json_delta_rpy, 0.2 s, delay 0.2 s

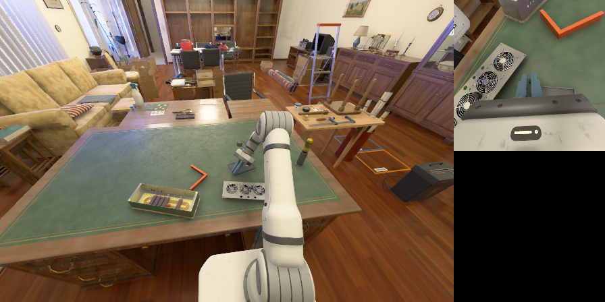R 572 26 46, -43 61 -66, 87 46 -14, 7. Base. Camera 7 140 709, 74 -9 -66, -12 -99 0

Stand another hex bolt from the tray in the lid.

{"arm": {"position": {"x": -3.1, "y": 3.2, "z": 2.7}, "rotation": {"roll": 8.3, "pitch": 1.6, "yaw": 1.4}}}
